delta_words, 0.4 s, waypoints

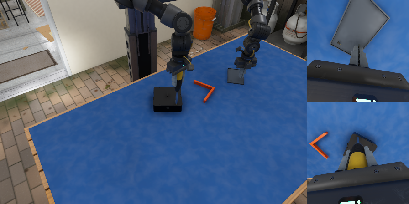R 103 670 823, 0 100 0, -78 0 -63, 36. L 513 837 1077, 0 100 0, 99 0 13, 2. Base. Camera 873, -1 70 72, 100 2 0

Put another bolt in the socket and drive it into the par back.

R right 1 up 16 close 36 L left 2 up 1 cw 1 close 1 B500500500
